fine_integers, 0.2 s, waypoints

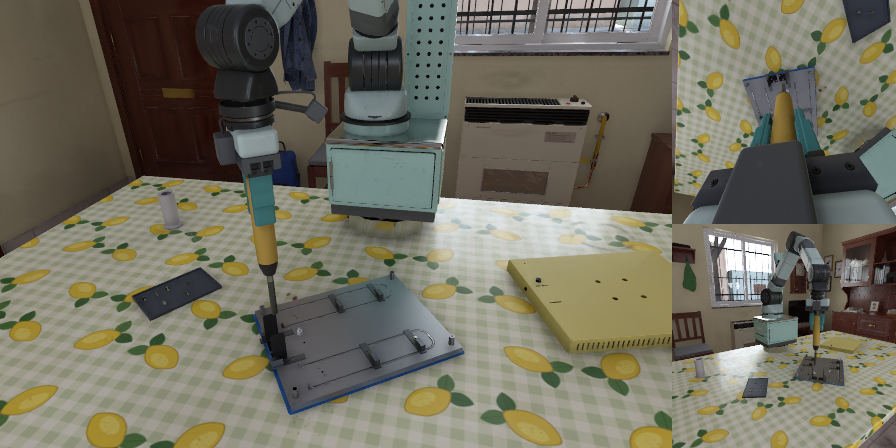R 496 -101 1017, 0 0 -100, -80 -60 0, 31. Camera 1001 154 1282, -85 -25 -46, -26 96 -4
49561,-10146,101654,-28073,14007,32,3143

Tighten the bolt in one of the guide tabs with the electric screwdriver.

49592,-9944,101154,-28083,13970,43,0
